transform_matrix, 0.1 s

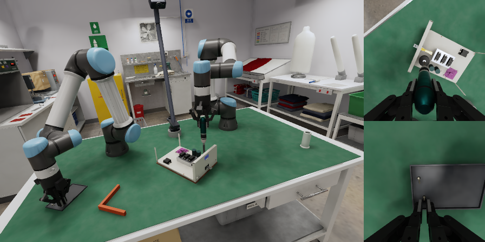R 455 -635 793, 0 0 -100, -83 55 0, 8. L 426 58 1009, 1 -2 -100, -54 -84 1, 30. Camera 1167 -251 1360, -89 24 -38, 29 95 -8
right matrix: -0.551 -0.835 0.000 0.455 -0.835 0.551 0.002 -0.635 -0.001 0.001 -1.000 0.793; gripper: 0.008
left matrix: 0.839 -0.543 0.009 0.426 -0.543 -0.839 -0.017 0.058 0.016 0.010 -1.000 1.009; gripper: 0.030

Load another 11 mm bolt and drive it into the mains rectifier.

right matrix: -0.539 -0.843 -0.004 0.455 -0.843 0.539 -0.003 -0.635 0.005 0.002 -1.000 0.789; gripper: 0.009
left matrix: 0.839 -0.543 0.009 0.426 -0.543 -0.839 -0.017 0.058 0.017 0.009 -1.000 1.002; gripper: 0.020
